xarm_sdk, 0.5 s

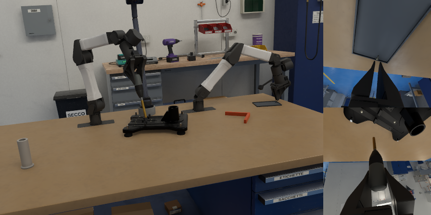R 307 -88 1012, 65 23 -73, -37 93 -3, 37. L 125 782 789, 2 30 -95, -100 9 0, 11. Camera 1686 -300 1251, -94 22 -26, 24 97 -6
right.set_servo_cartesian([307.2, -88.0, 1011.7, -177.5, 43.4, -156.8])
right.set_gripper_position(421)
left.set_servo_cartesian([124.9, 781.5, 788.8, 179.8, 17.8, -95.0])
left.set_gripper_position(129)

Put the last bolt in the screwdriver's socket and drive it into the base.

right.set_servo_cartesian([295.1, -58.7, 1041.3, -199.0, 58.4, -183.8])
right.set_gripper_position(308)
left.set_servo_cartesian([124.9, 781.5, 789.0, 179.8, 17.8, -95.0])
